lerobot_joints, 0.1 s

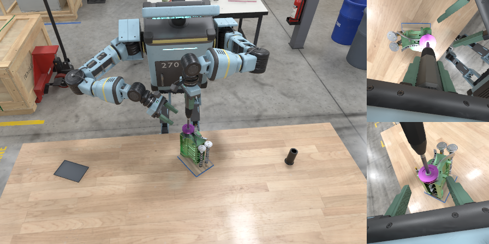R joints 84 54 -78 130 -110 38 6, 410 -58 264, 28 77 -57, 94 -34 0, 70. L joints 119 16 -84 95 -78 97 11, 436 16 365, 0 -2 -100, -94 -34 1, 31. Torso joints 474. Base. Camera 1338 -83 1191, -69 6 -72, 9 100 0
{"right_j1.pos": 83.8, "right_j2.pos": 54.3, "right_j3.pos": -77.7, "right_j4.pos": 130.3, "right_j5.pos": -110.1, "right_j6.pos": 38.3, "right_j7.pos": 6.2, "right_grip.pos": 64, "left_j1.pos": 119.1, "left_j2.pos": 15.9, "left_j3.pos": -84.1, "left_j4.pos": 95.0, "left_j5.pos": -77.5, "left_j6.pos": 97.0, "left_j7.pos": 10.5, "left_grip.pos": 28, "t1.pos": 473.9, "forward.pos": 0.0, "left.pos": 0.0, "turn_left.pos": 0.0}

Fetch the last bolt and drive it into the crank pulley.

{"right_j1.pos": 83.6, "right_j2.pos": 53.8, "right_j3.pos": -77.8, "right_j4.pos": 129.8, "right_j5.pos": -110.6, "right_j6.pos": 38.3, "right_j7.pos": 6.4, "right_grip.pos": 64, "left_j1.pos": 119.0, "left_j2.pos": 15.9, "left_j3.pos": -84.3, "left_j4.pos": 95.1, "left_j5.pos": -77.8, "left_j6.pos": 96.9, "left_j7.pos": 10.6, "left_grip.pos": 0, "t1.pos": 473.8, "forward.pos": 0.0, "left.pos": 0.0, "turn_left.pos": 0.0}
